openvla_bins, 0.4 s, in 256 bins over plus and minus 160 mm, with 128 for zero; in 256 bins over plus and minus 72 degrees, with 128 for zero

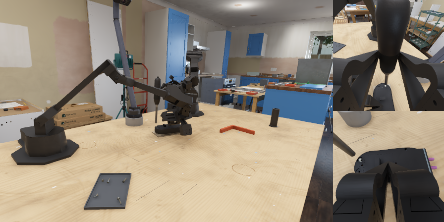R 14 68 966, -37 51 78, 88 -7 47, 0. L -42 -86 926, -90 35 -25, -34 -24 91, 32. Camera 337, 4 -97 -23

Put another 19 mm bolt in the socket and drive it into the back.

128 128 127 127 128 128 0 128 117 121 129 127 128 84
